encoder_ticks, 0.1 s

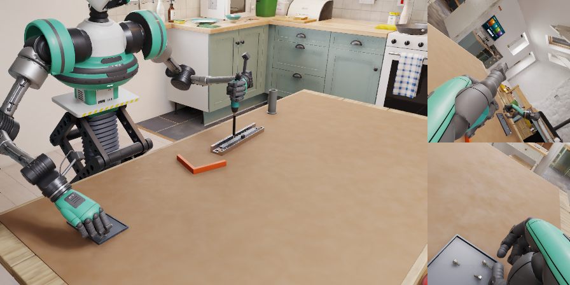R joints 19 47 -4 82 70 -52 -16, 558 -396 22, 8 23 -97, 98 15 12, 1, tips 17 36 107, 18 59 108, 6 43 74, -10 41 66, -21 39 60. L joints -3 41 19 102 133 -75 11, 409 260 245, -27 -96 4, -96 27 -2, 0, tips 65 -96 79, 22 -47 82, 5 -45 82, -11 -38 79, -29 -51 78. Torso joints 237. Base. Camera 1334 -843 658, -60 69 -41, 75 66 1
2260,2583,1999,2979,2847,1454,1869,1,17,36,107,18,59,108,6,43,74,-10,41,66,-21,39,60,2019,2516,2262,3206,3557,1200,2177,0,65,-96,79,22,-47,82,5,-45,82,-11,-38,79,-29,-51,78,237,0,0,2048

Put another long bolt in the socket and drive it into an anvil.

2259,2583,1999,2979,2847,1454,1870,1,17,36,107,18,59,108,6,43,74,-10,40,65,-21,39,60,2018,2516,2262,3210,3555,1202,2178,0,64,-96,80,22,-47,79,5,-45,79,-11,-40,76,-29,-51,78,237,0,0,2048
